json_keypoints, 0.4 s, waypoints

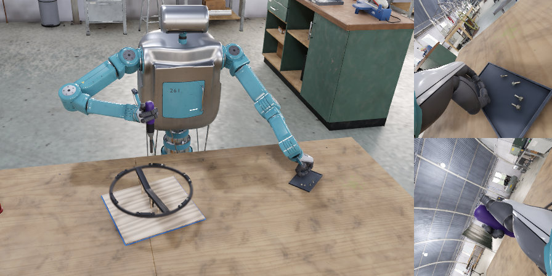R 536 -158 353, 45 79 42, 87 -50 1, 0, tips 66 95 78, 21 30 77, 5 28 64. L 568 456 -3, -2 5 -100, 42 -90 -6, 0, tips 18 -40 105, 19 -54 106, 7 -45 63. Base. Camera 1921 -369 1093, -82 23 -52, 24 97 5
{"right": {"points": [481.5, -252.6, 302.7, 526.9, -153.2, 353.1, 544.3, -163.1, 353.2], "thumb": [66.4, 95.4, 78.2], "index": [20.9, 30.1, 76.8], "middle": [5.0, 27.5, 63.5]}, "left": {"points": [570.8, 449.5, 117.2, 572.6, 446.9, -3.1, 564.2, 465.0, -2.0], "thumb": [18.0, -40.5, 104.9], "index": [19.0, -53.8, 106.5], "middle": [6.8, -44.6, 62.8]}, "base": [0.0, 0.0, 0.000]}

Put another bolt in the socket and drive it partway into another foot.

{"right": {"points": [481.6, -252.0, 303.1, 527.1, -152.3, 352.9, 544.5, -162.2, 353.0], "thumb": [64.2, 95.3, 80.1], "index": [21.7, 30.8, 65.7], "middle": [5.7, 32.8, 57.2]}, "left": {"points": [572.2, 446.9, 143.3, 574.1, 444.5, 22.9, 565.7, 462.6, 24.1], "thumb": [18.1, -41.4, 104.3], "index": [19.0, -50.8, 105.5], "middle": [6.8, -44.6, 62.7]}, "base": [0.2, -0.7, 0.000]}
